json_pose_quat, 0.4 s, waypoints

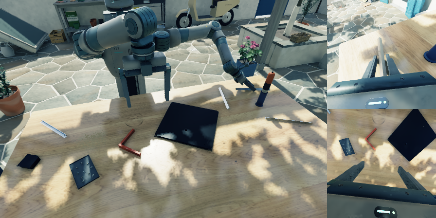R 715 40 358, 0 0 -100, 0 100 0, 128. L 327 857 17, 23 74 -63, 95 -30 0, 34. Base. Camera 1226 -19 743, -75 17 -64, 24 97 -3
{"right": {"position": [0.715, 0.040, 0.358], "rotation": [0.001, 0.000, -1.000, 0.001], "gripper": 0.128}, "left": {"position": [0.327, 0.857, 0.017], "rotation": [0.254, -0.729, -0.534, -0.345], "gripper": 0.034}, "base": [0.000, 0.000, 0.000]}

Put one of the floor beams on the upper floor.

{"left": {"position": [0.327, 0.857, 0.016], "gripper": 0.000}}
